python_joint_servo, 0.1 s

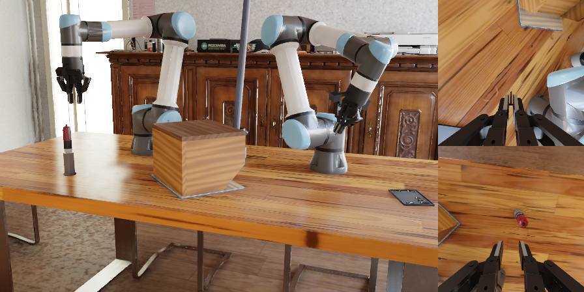R joints -27 -12 108 96 90 -33, 480 -482 302, 0 0 -100, 11 -99 0, 27. L joints -51 -23 123 78 80 -99, 337 477 228, -10 -40 -91, -71 -62 35, 6. Camera 1868 602 491, -92 -33 -22, -34 94 0
right.servo_j([-0.466, -0.210, 1.876, 1.672, 1.577, -0.580])
right.gripper.move(0.027)
left.servo_j([-0.882, -0.405, 2.153, 1.361, 1.391, -1.729])
left.gripper.move(0.006)

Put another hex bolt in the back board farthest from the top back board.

right.servo_j([-0.468, -0.211, 1.877, 1.673, 1.575, -0.582])
left.servo_j([-0.710, -0.426, 2.128, 1.327, 1.372, -1.461])
left.gripper.move(0.005)
